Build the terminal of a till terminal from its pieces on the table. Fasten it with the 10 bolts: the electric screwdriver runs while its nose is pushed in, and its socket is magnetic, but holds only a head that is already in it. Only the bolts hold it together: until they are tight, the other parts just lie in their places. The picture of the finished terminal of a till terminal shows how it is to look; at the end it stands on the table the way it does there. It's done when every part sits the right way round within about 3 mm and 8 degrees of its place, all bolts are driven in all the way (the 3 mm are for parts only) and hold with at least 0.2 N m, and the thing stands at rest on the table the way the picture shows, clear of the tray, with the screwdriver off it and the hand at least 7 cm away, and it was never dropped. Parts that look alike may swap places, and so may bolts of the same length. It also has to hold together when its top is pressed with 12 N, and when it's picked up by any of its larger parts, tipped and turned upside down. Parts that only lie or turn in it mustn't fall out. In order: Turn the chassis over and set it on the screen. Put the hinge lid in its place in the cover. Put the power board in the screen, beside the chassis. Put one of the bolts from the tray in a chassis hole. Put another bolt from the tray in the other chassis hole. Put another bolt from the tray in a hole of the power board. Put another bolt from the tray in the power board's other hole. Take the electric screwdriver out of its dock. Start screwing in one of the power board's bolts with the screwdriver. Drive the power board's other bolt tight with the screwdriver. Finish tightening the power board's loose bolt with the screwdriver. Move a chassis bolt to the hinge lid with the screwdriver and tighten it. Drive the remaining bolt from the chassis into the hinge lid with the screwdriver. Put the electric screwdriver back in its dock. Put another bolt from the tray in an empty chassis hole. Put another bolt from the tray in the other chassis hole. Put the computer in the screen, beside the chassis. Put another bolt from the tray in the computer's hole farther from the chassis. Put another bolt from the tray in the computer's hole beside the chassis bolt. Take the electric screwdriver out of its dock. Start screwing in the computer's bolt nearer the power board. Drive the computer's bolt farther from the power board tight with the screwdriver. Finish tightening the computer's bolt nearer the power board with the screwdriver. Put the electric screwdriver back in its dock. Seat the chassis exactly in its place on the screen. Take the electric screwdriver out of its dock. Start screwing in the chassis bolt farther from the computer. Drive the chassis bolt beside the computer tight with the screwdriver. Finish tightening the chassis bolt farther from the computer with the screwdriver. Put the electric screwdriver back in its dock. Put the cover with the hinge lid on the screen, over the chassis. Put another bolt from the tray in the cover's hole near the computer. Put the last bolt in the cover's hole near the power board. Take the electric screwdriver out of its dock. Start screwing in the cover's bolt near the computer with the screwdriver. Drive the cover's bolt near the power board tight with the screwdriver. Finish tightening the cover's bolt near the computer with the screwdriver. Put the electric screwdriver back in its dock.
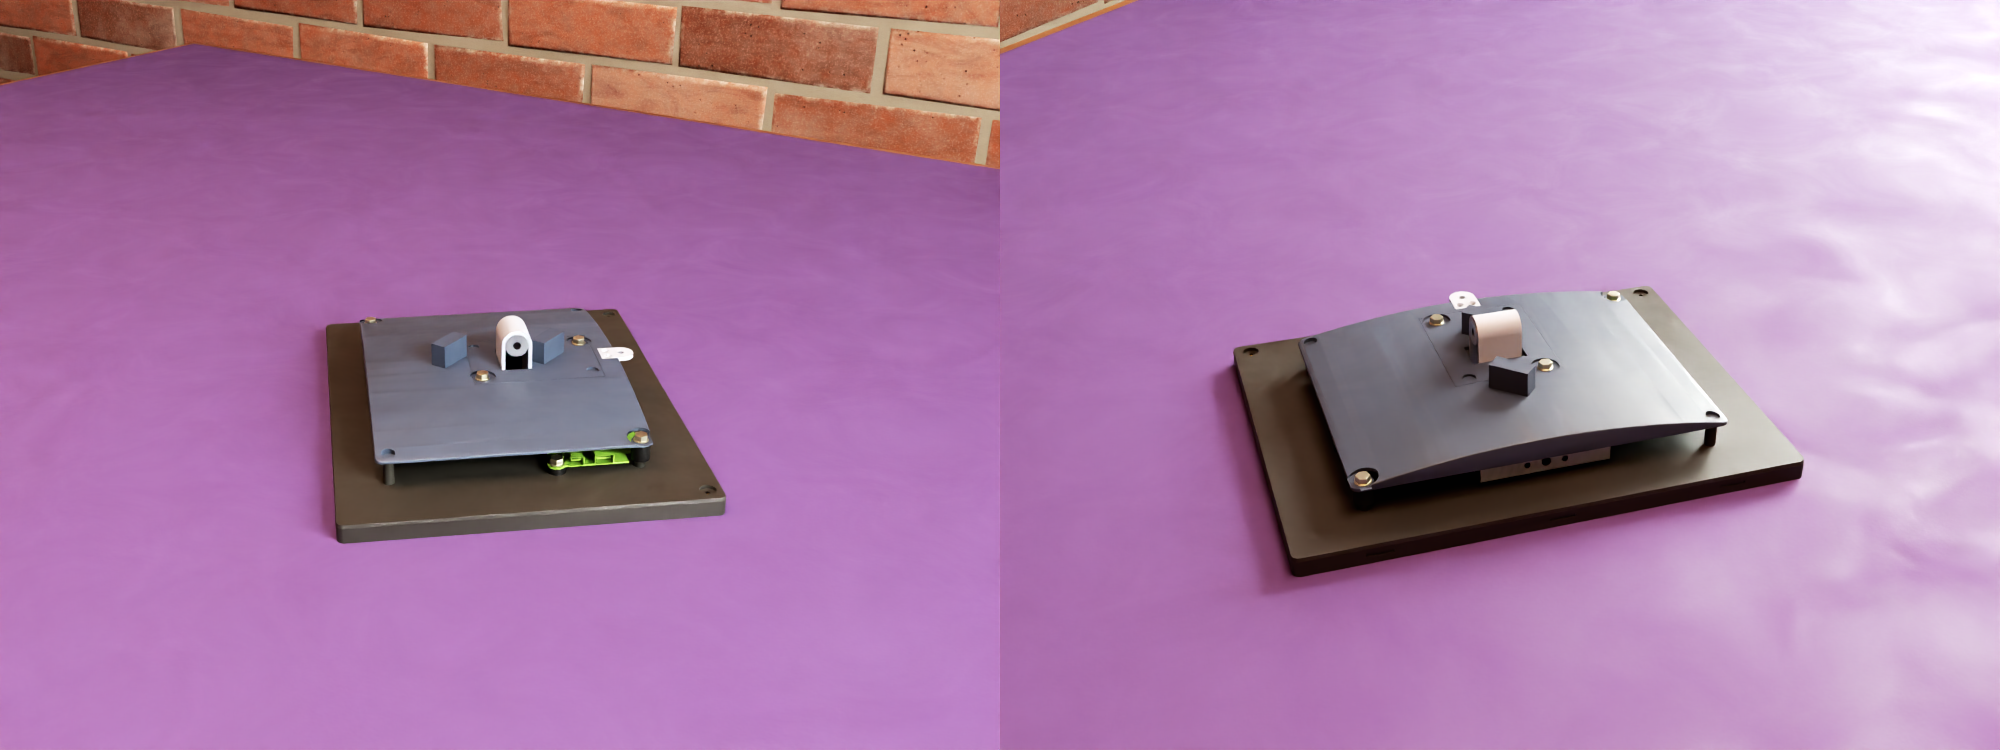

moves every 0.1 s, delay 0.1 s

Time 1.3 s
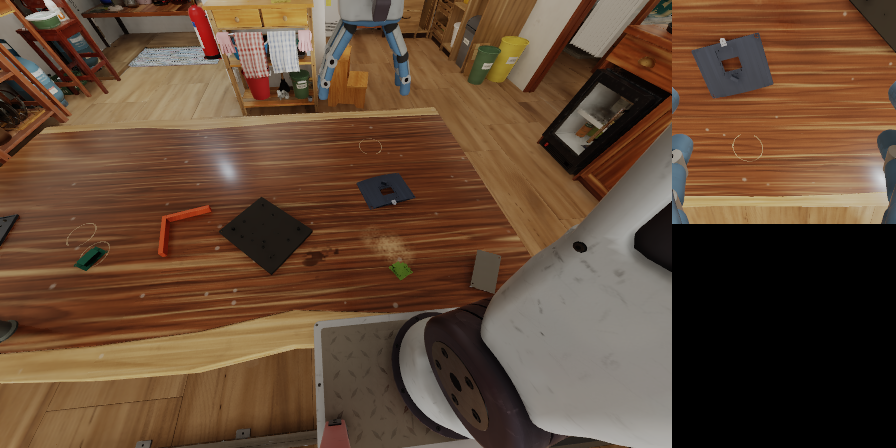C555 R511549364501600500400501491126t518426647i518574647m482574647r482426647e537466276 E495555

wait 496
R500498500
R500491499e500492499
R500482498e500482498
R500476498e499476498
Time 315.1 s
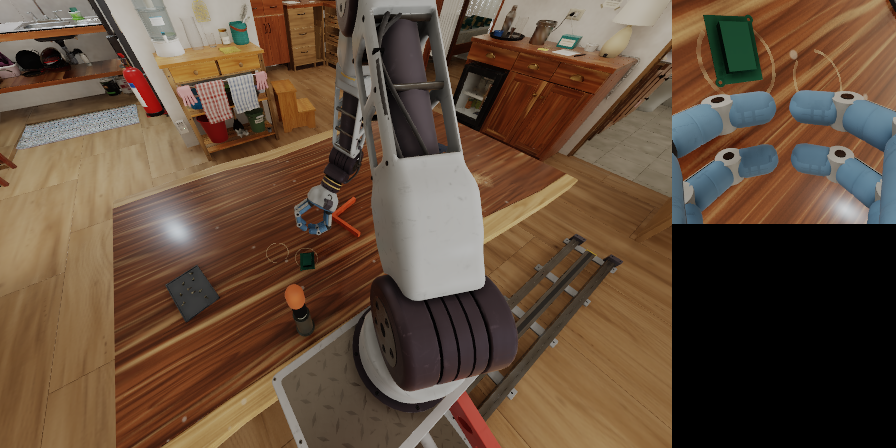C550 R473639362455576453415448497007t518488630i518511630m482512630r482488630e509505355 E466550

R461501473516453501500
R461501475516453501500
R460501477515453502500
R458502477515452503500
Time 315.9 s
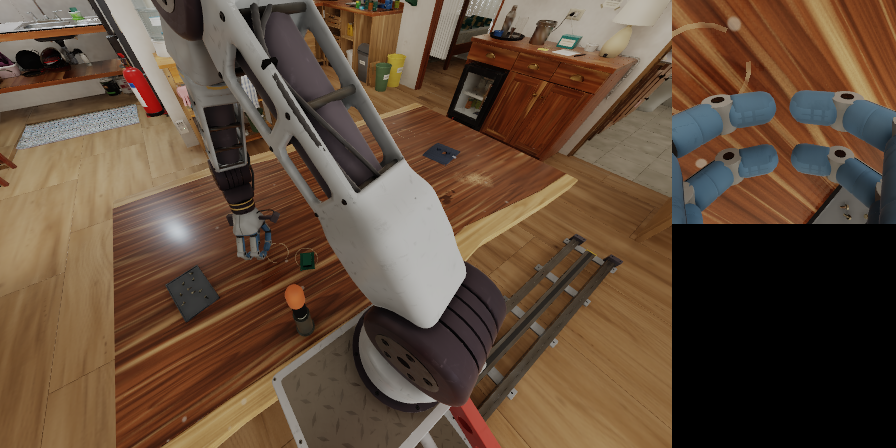C550 R438641340514596476510475404007t518488630i518511630m482512630r482488630e465500322 E466550

R450500475513453505500
R451498475512455504500
R452500473511460504500
R453504472509467504500
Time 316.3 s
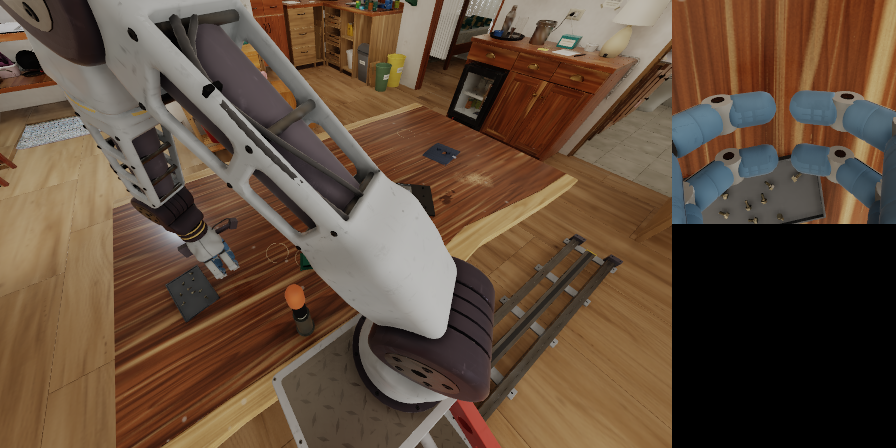C550 R417641330514599504570493429007t518488630i518511630m482512630r482488630e455501305 E466550

R453506470506477503500
R456509472503486502500
R467515478502493501500
R479519486
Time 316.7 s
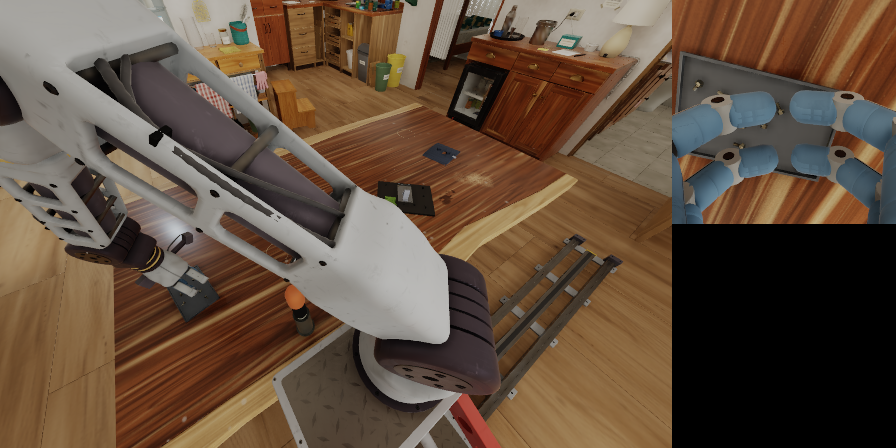C550 R399643320508599515588500452007t518488630i518511630m482512630r482488630e448505296 E466550

R490516494
R497511498
hold
hold
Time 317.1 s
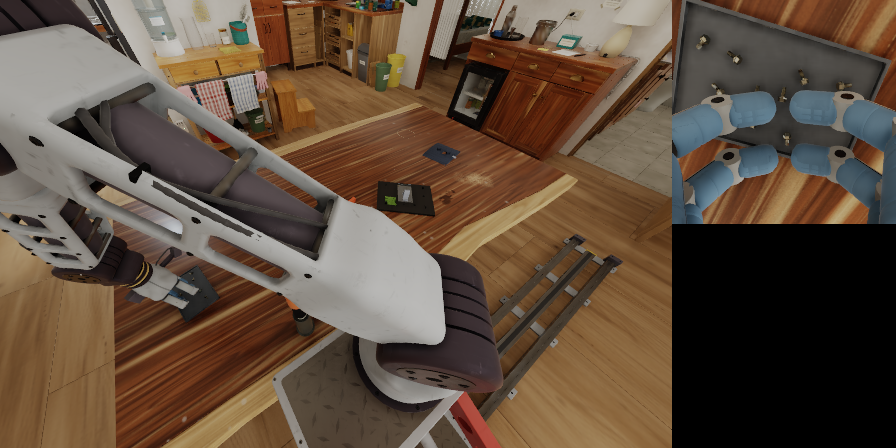C550 R394650316508598516589500454007t518488630i518511630m482512630r482488630e442511294 E466550

hold
hold
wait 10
R500501500
R500503499
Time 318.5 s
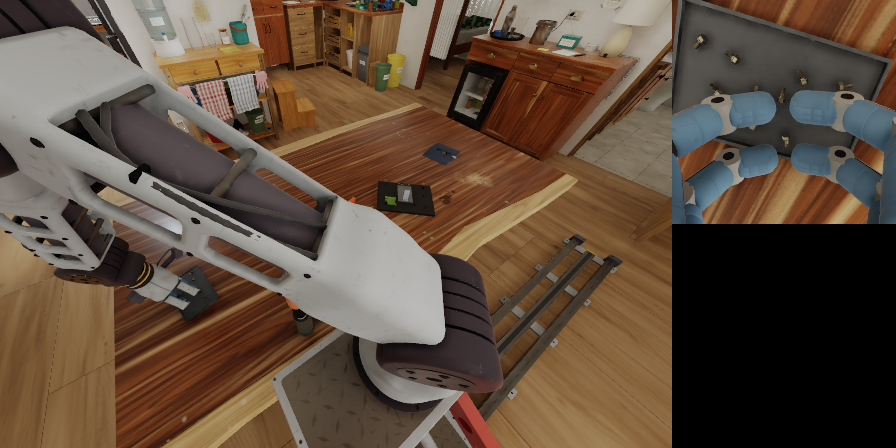C550 R394650316508598516589501454007t518488630i518511630m482512630r482488630e442511294 E466550

R500505500
R500507500
R500509501e499509502
R500509500
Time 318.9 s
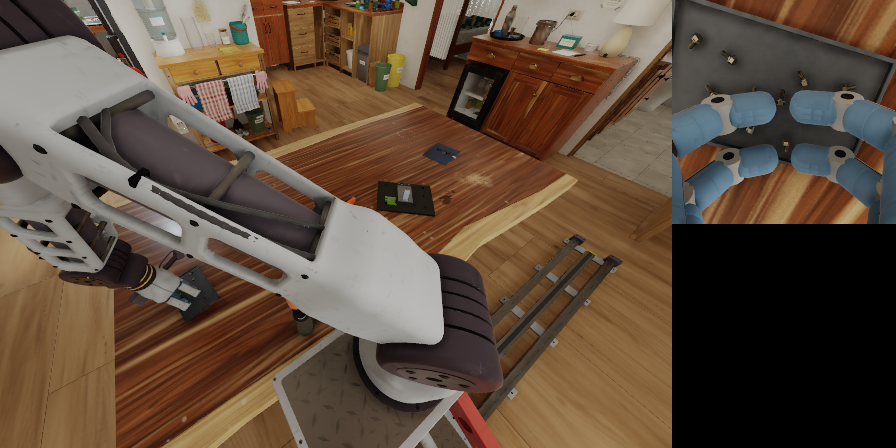C550 R394652316508598516589501454007t518488630i518511630m482512630r482488630e442512294 E466550

R500508500
R500503498500500500500
R500504500
hold
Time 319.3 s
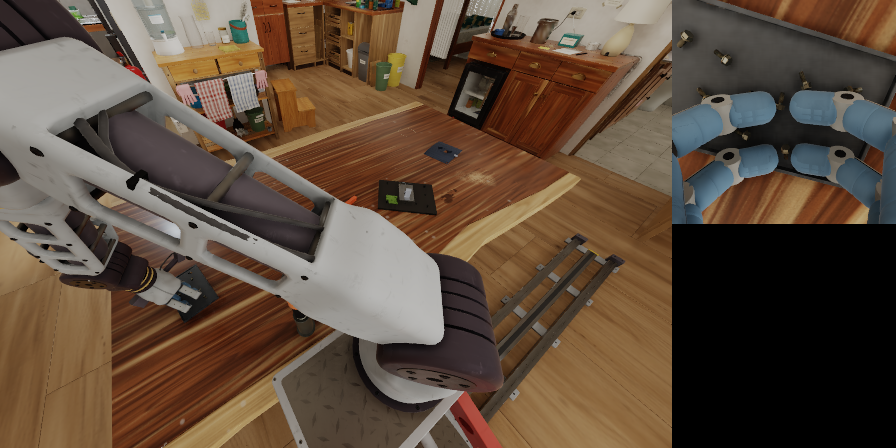C550 R395653315508598516589500454007t518488630i518511630m482512630r482488630e441513294 E466550

hold
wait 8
R500500500501499499500
R500500500501499498500
hold
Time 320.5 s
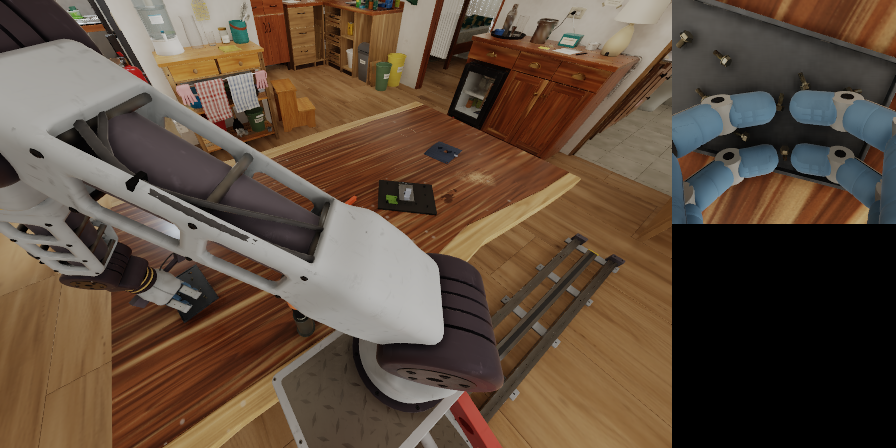C550 R395653315509598517589500455007t518488630i518511630m482512630r482488630e441513293 E466550

R500500500
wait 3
R500501500
R500502500
hold
hold
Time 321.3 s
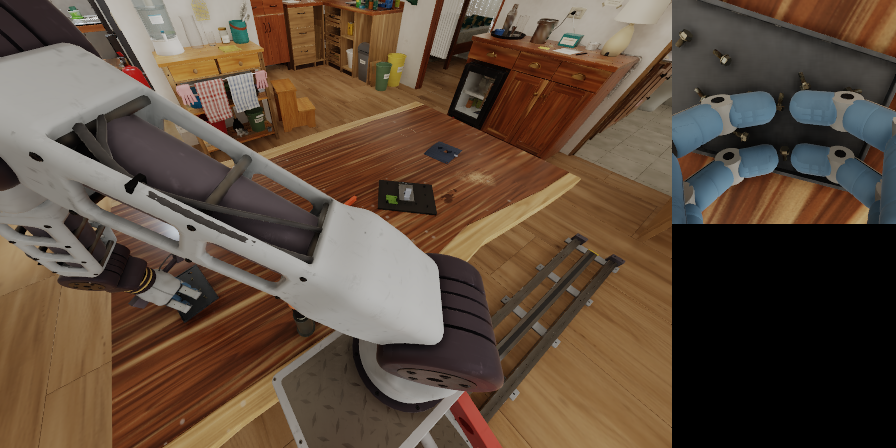C550 R395653315509598517589499455007t518488630i518511630m482512630r482488630e441513293 E466550

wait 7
R500501500
hold
R500501500
hold
hold
hold
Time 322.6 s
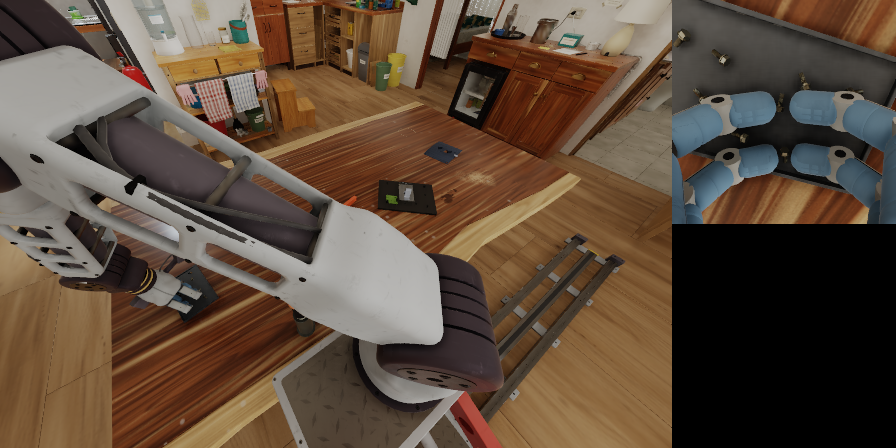C550 R395654315509598517589499455007t518488630i518511630m482512630r482488630e441514293 E466550

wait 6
Rt500504500i500496500m500496500r500504500
Rt500505500i500495500m500495500r500505500
Rt500505500m500495500
Rt500504500i500495500m500495500r500505500
Rt500500499i500499499m500498499r500502499
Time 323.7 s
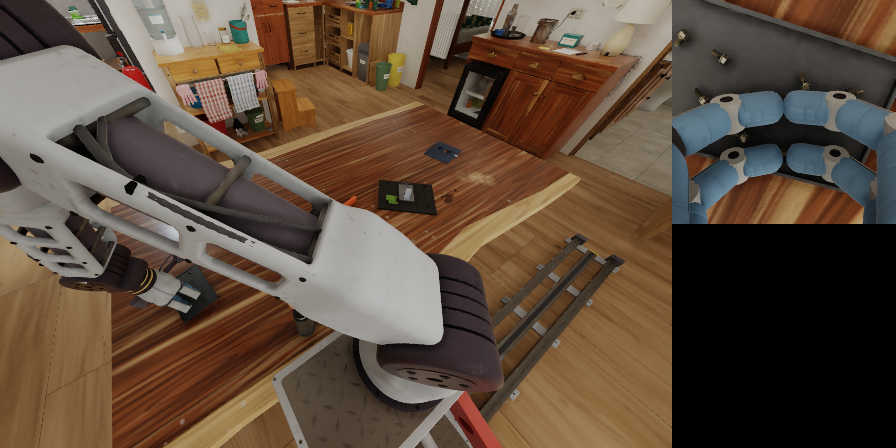C550 R395653315509598517589499455000t518494631i518507631m482509632r482491632e441514293 E466550

Rt500500498i500497497m500496497r500504497
Ri500498498
Rt500501499
Rr500504498
Ri500498499
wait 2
R500499500
R500496500
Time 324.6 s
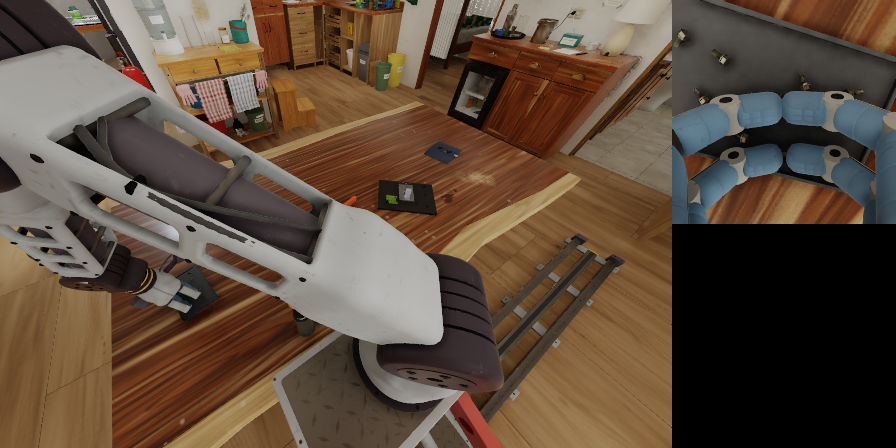C550 R395653315509598517589499455000t518493630i518506630m482509631r482491631e441514293 E466550

R501494500
R500494500
R500495500
hold
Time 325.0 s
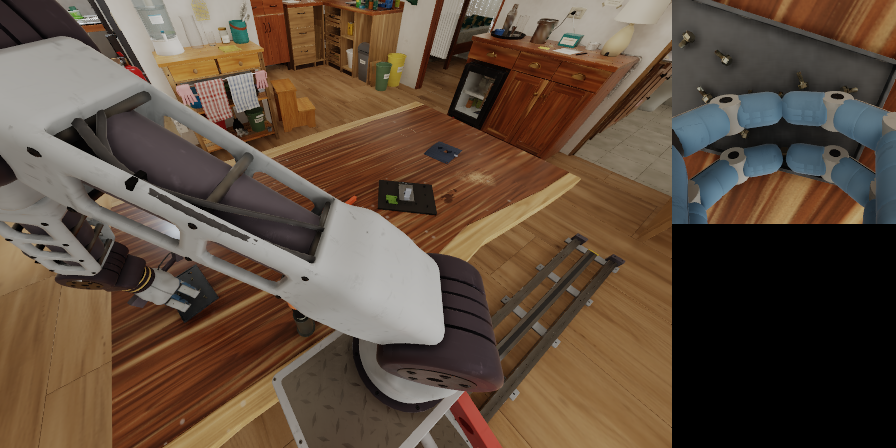C550 R395651315509598517589499455000t518493630i518506630m482509631r482491631e442512293 E466550

R500500500
hold
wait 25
R500499500
R500494500
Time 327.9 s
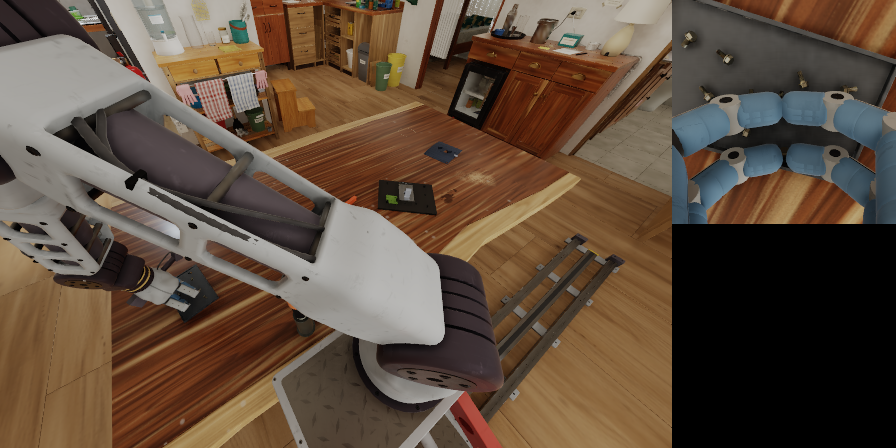C550 R395651315509598517589499455000t518493630i518506630m482509631r482491631e442512293 E466550

R501487499
R506478502500501500500
R512472505499504499500
R520473511498509499500
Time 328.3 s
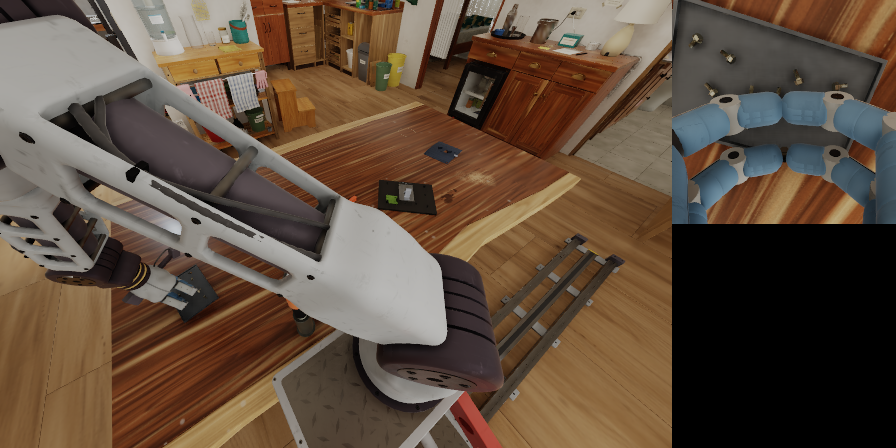C550 R396644315509598517589499454000t518493630i518506630m482509631r482491631e446506293 E466550

R529480515498515498500
R535487518496522496500
R539492519495527495500
R541496518494531495500
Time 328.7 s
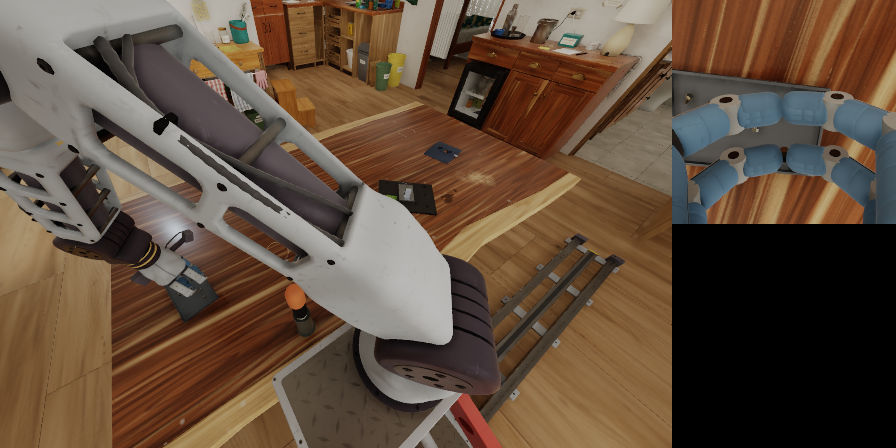C550 R407637321515598511578495437000t518493630i518506630m482509631r482491631e452500297 E466550

R541498517494533495500
R540500516493533495500
R540501514493533494500
R539501514493533495500
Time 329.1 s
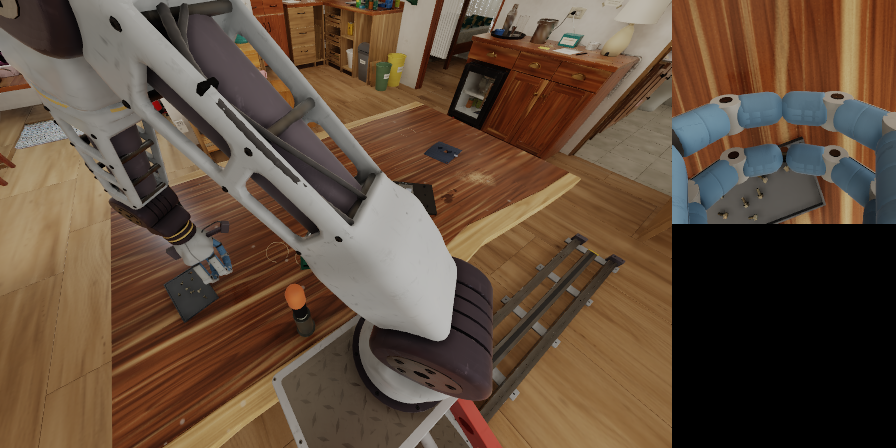C550 R424636327522597493541484410000t518493630i518506630m482509631r482491631e459498308 E466550

R539500515493532495500
R539499516492532495500
R538498516492532495500
R537498516492533496500
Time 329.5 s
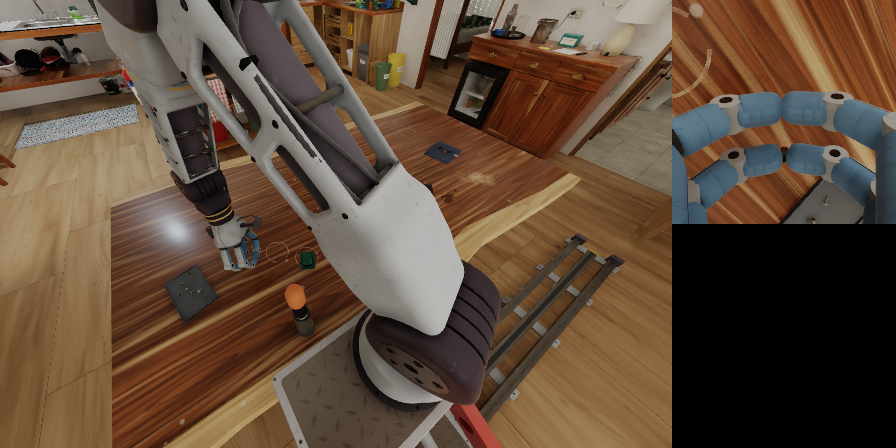C550 R443636333520593469488471405000t518493630i518506630m482509631r482491631e470497323 E466550

R536498516491532496500
R536499516491532496500
R536499516491532496500
R535499516490531497500
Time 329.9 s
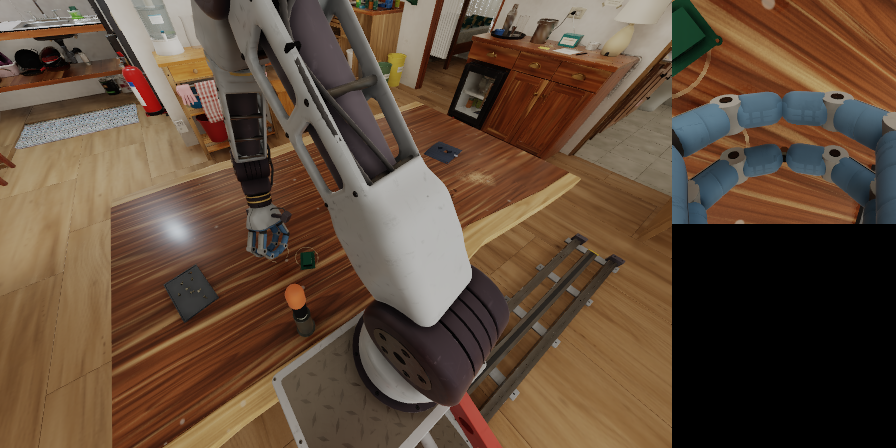C550 R458635339506587452445463425000t518493630i518506630m482509631r482491631e483497336 E466550

R534500517490531497500
R534500517490531498500
R534499517489531498500
R533500518489531499500
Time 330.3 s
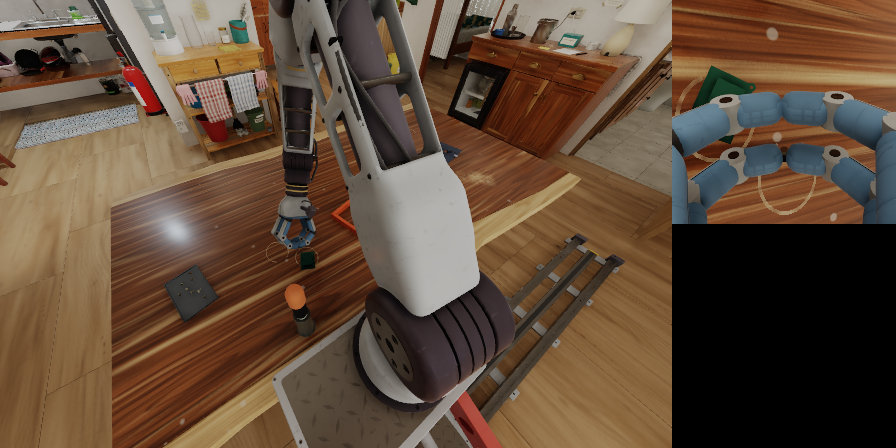C550 R471634346484580442418456463000t518493630i518506630m482509631r482491631e499499347 E466550

R532500519489531499500
R532499519489530500500
R532499520489530500500
R533498520489530501500
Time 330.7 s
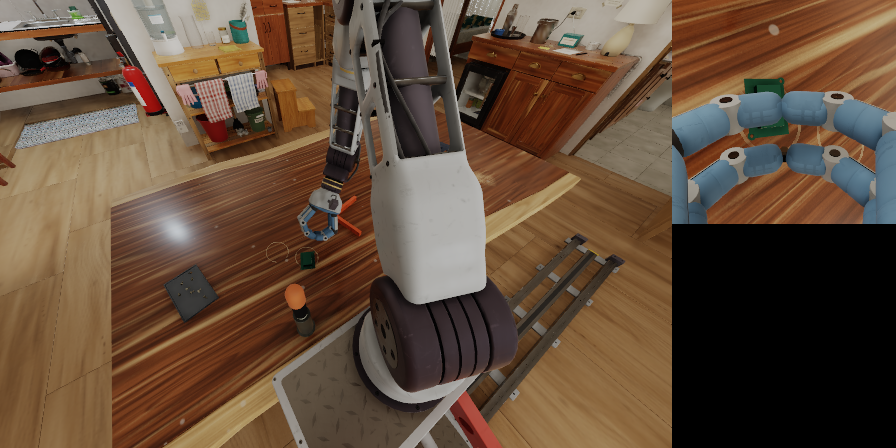C550 R482634352461571442411455504000t518493630i518506630m482509631r482491631e513502353 E466550

R534498520489530502500
R534499521489530503500
R533500522489530503500
R532500522489529504500
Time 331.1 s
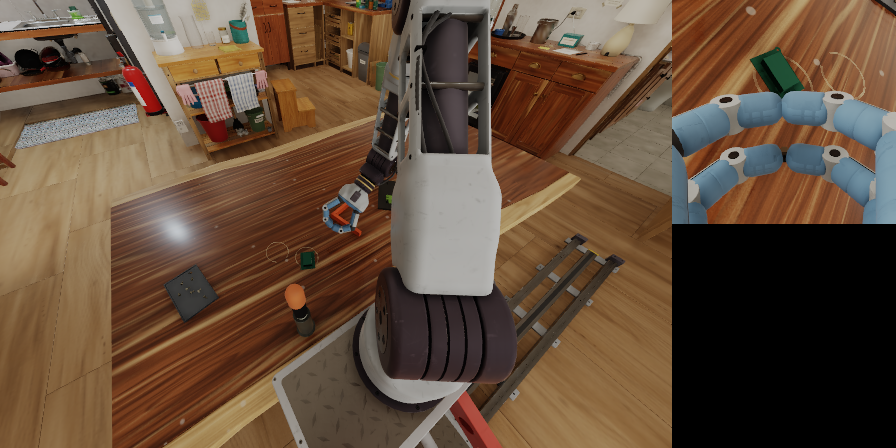C550 R497633363433560456427458554000t518493630i518506630m482509631r482491631e538507358 E466550

R531499521489529505500
R533499521489529506500
R536499521490529507500
R537499523490529507500
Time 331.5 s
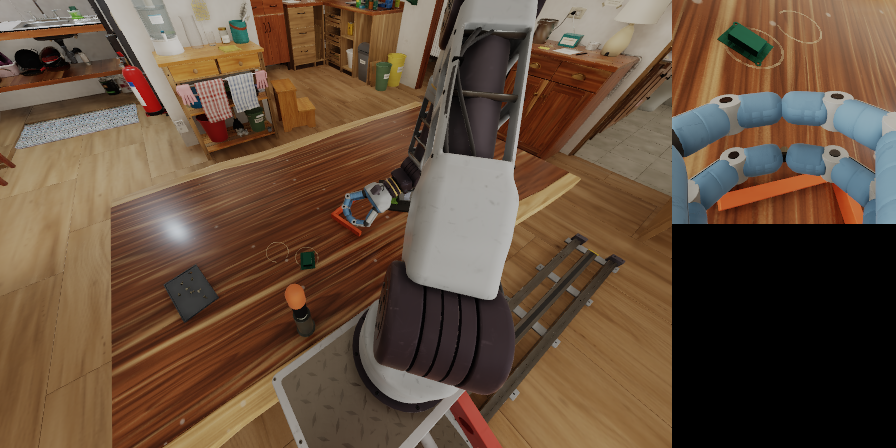C550 R508632371417550476455464581000t518493630i518506630m482509631r482491631e552511358 E466550

R536499525490529508500
R536500525491529508500
R537501524492529509500
R538500524493529510500
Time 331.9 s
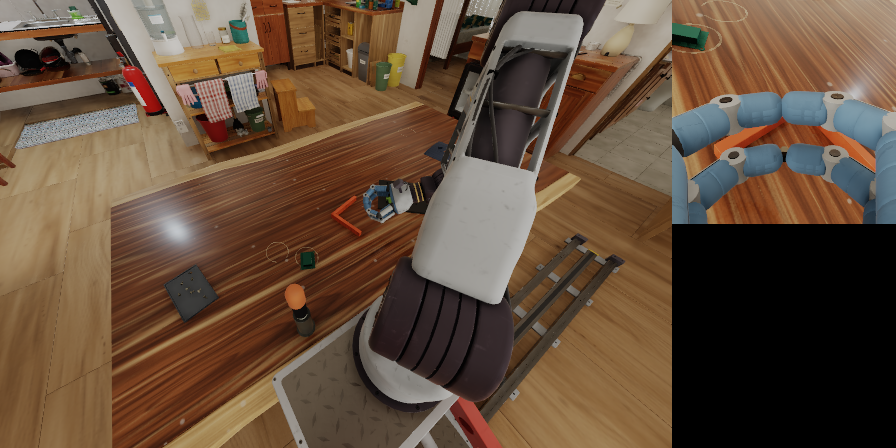C550 R523632382408539507496474597000t518493630i518506630m482509631r482491631e569516355 E466550

R539499524493528510500
R540498523494528510500
R541498522494528511500
R540499521495528511500
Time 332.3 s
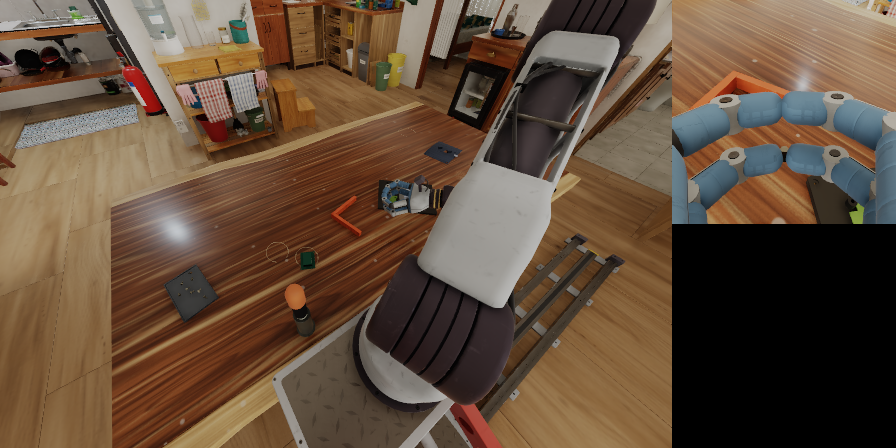C550 R540631393413529540538487591000t518493630i518506630m482509631r482491631e582521350 E466550

R538501520496526511500
R536503518498523509500
R536504518499518508500
R535508519499512505500
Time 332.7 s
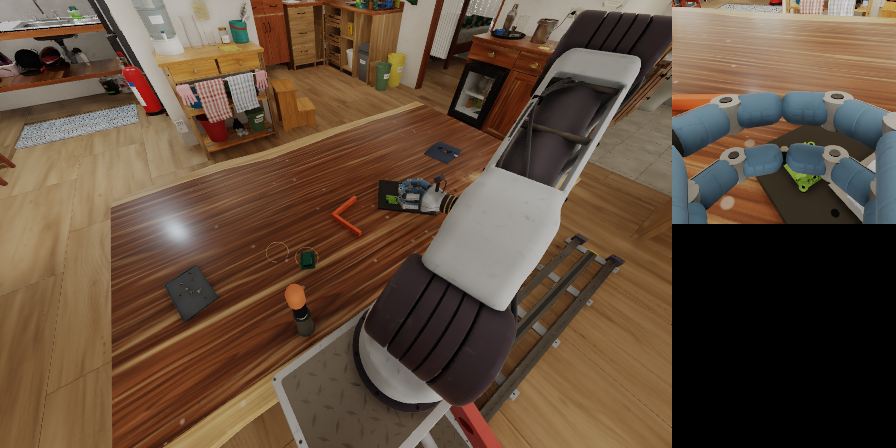C550 R559631403432519570572501569000t518493630i518506630m482509631r482491631e592527347 E466550

R534513521500507503500
R524518516500504501500
R514522509
R506519503
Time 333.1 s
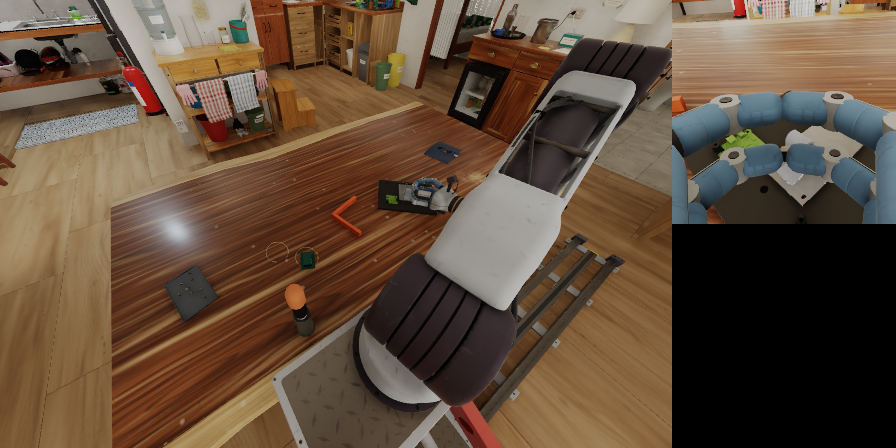C550 R571637411438516576578505563000t518493630i518506630m482509631r482491631e596536348 E466550

R503513501
R501506501
hold
hold
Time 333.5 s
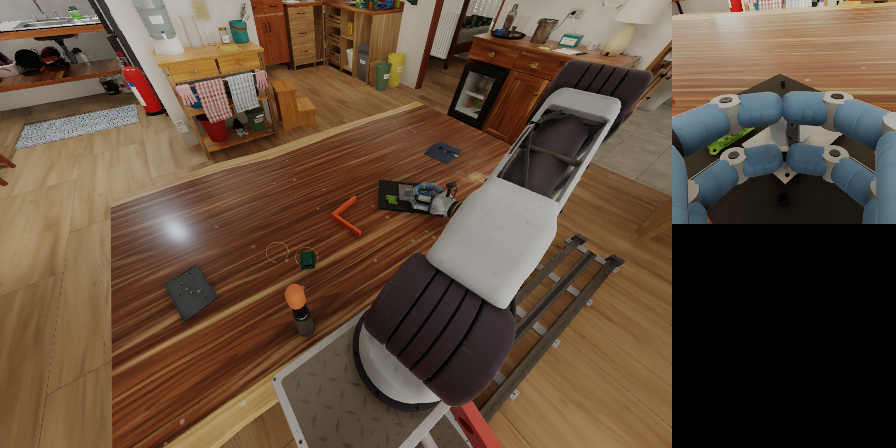C550 R572642411438517577578505562000t518493630i518506630m482509631r482491631e597539348 E466550

hold
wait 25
R501500499501500501500
hold
hold
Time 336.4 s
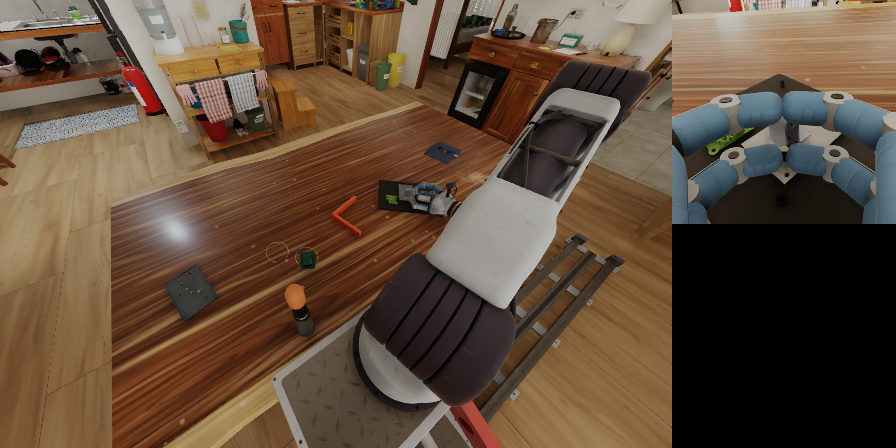C550 R572642411438516577578505562000t518493630i518506630m482509631r482491631e597540348 E466550

hold
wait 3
R500501500
R500503500
R500505501
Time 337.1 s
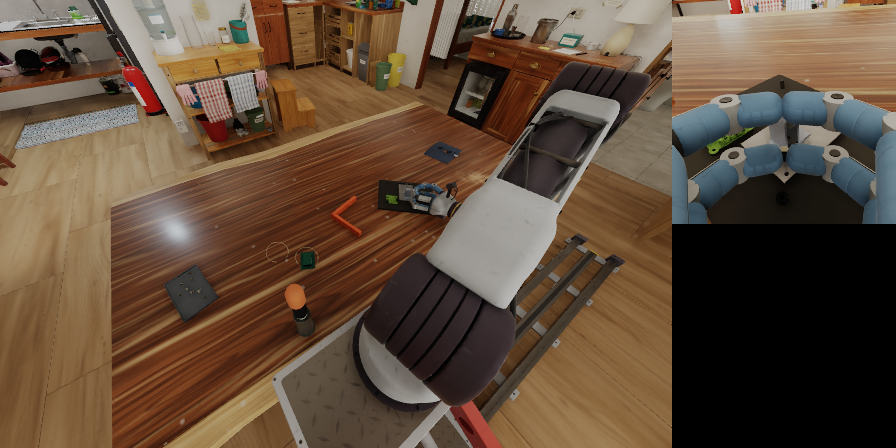C550 R572642411438515577578505562000t518493630i518506630m482509631r482491631e597540348 E466550

R500506500
R500505500
hold
R500500500
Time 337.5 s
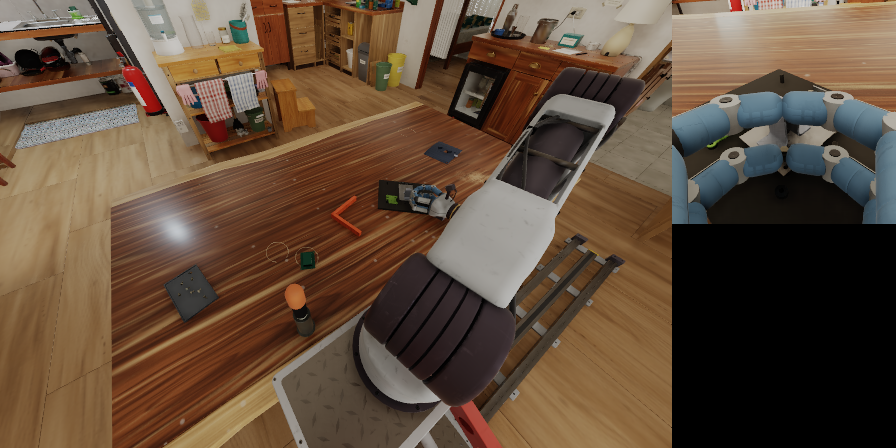C550 R572644411438515577578505562000t518493630i518506630m482509631r482491631e598542349 E466550

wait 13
R500501500
hold
R500502500
hold
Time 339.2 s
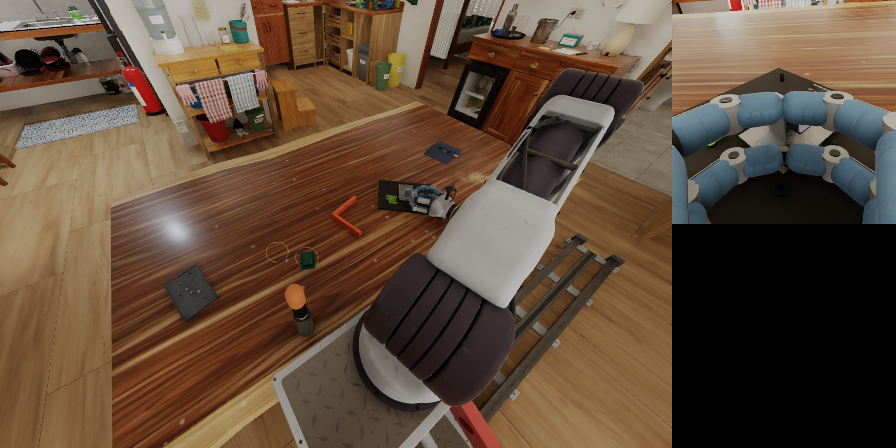C550 R572644411438515577578505562000t518493630i518506630m482509631r482491631e598542349 E466550

hold
hold
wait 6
R500501500
R500502500
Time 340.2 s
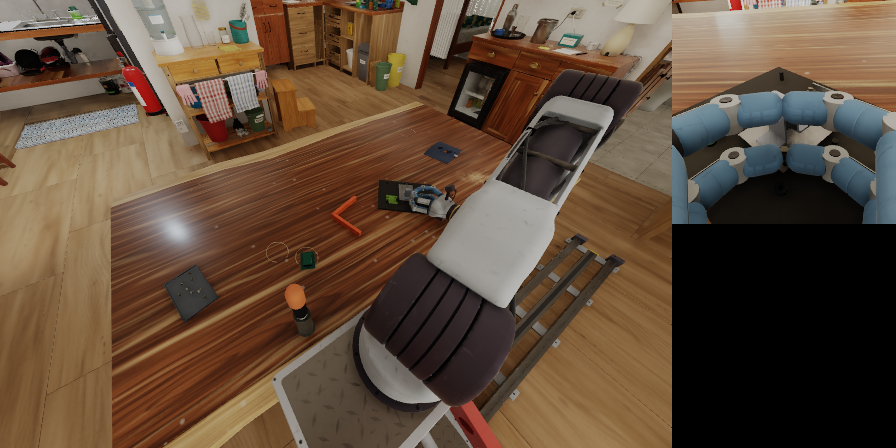C550 R572645411438515577578505562000t518493630i518506630m482509631r482491631e598543349 E466550

hold
R500500500
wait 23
R500501500
hold
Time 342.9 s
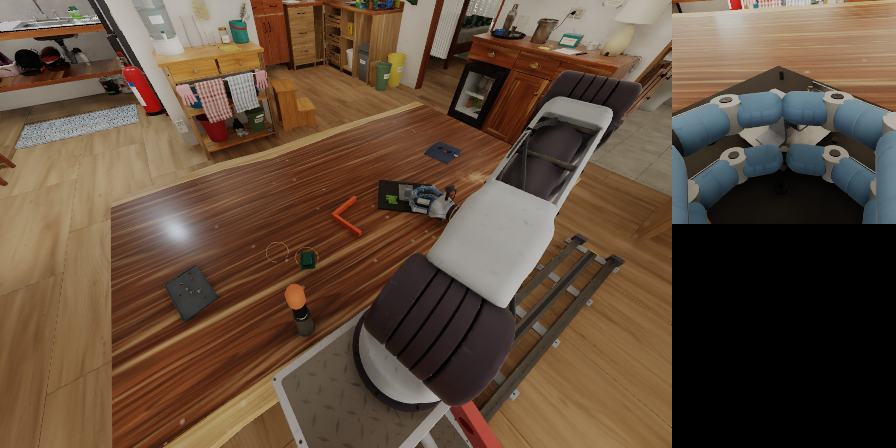C550 R572645411438515577578505562000t518493630i518506630m482509631r482491631e598543349 E466550

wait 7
R500501500
R500502500
hold
hold
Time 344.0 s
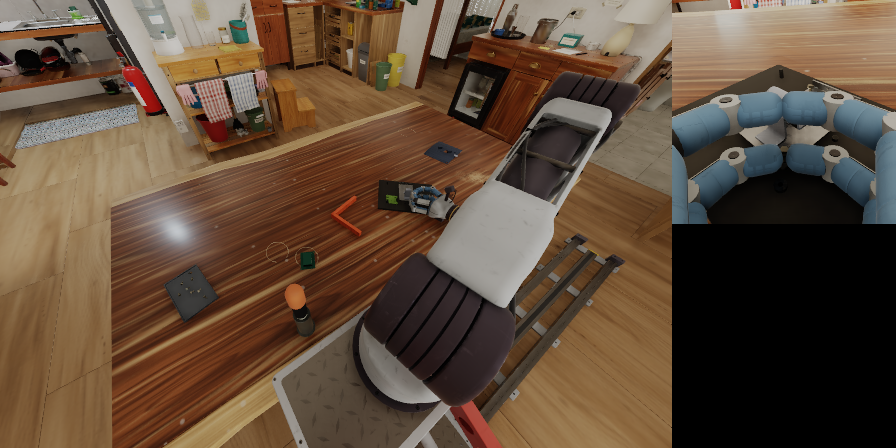C550 R572646411438515577578505562000t518493630i518506630m482509631r482491631e598543349 E466550

hold
hold
hold
hold
hold
hold
hold
hold
hold
hold
hold
hold
hold
hold
hold
R500501500
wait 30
R500501500
hold
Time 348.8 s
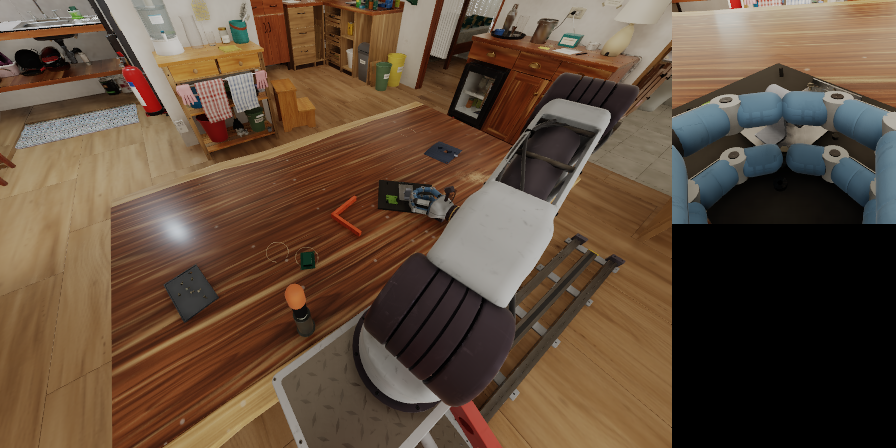C550 R572646411438515577578505562000t518493630i518506630m482509631r482491631e598544349 E466550

hold
hold
hold
hold
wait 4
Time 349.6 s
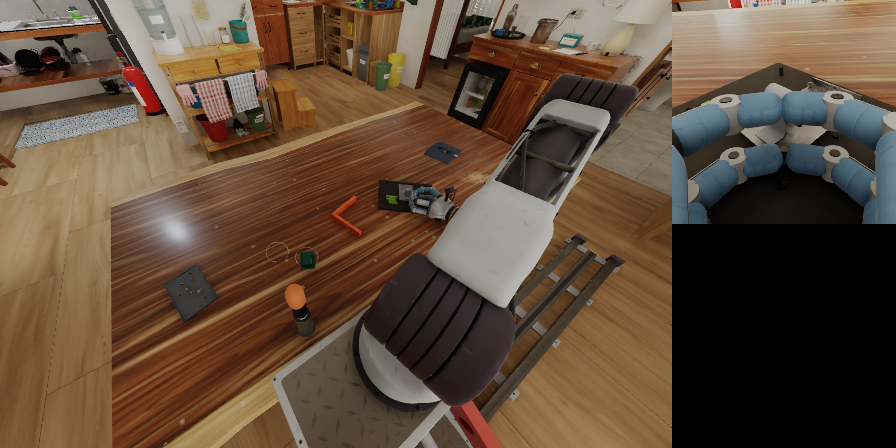C550 R572646411438515577578505562000t518493630i518506630m482509631r482491631e598544349 E466550

hold
Rt500500501i500500499m500498498r500503498
Rt500499500i500502500m500500499r500501499
Rt500498501i500503501m500501500r500499500
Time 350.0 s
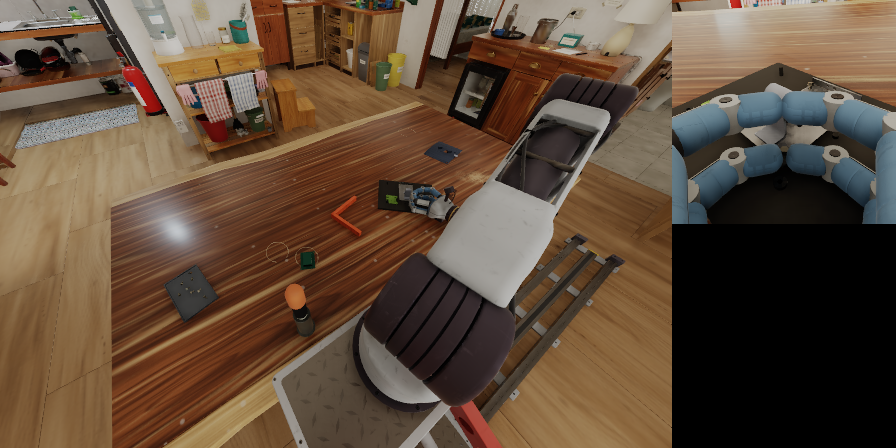C550 R572646411438515577578505562000t518492630i518507630m482509630r482491631e598544349 E466550

Rt500497500i500504501m500502500r500498500
Rm500502500r500497500
Rt500498500r500498500
hold
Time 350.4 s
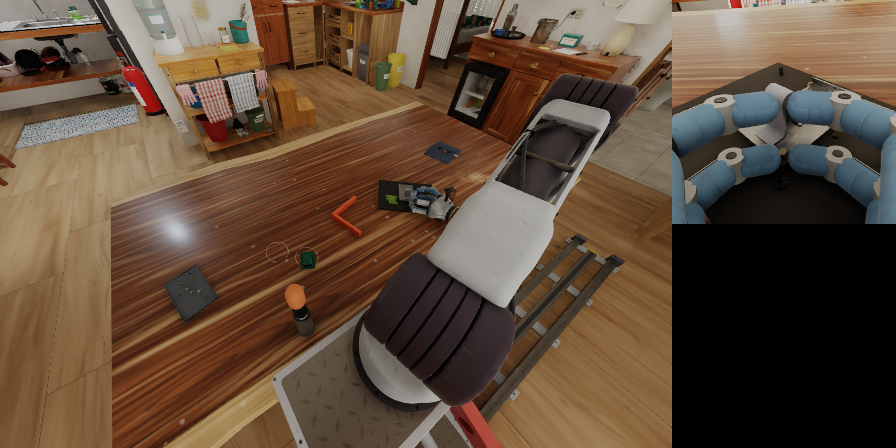C550 R572646411438515577578505562005t518490630i518510631m482511630r482489631e598544349 E466550

hold
hold
hold
hold
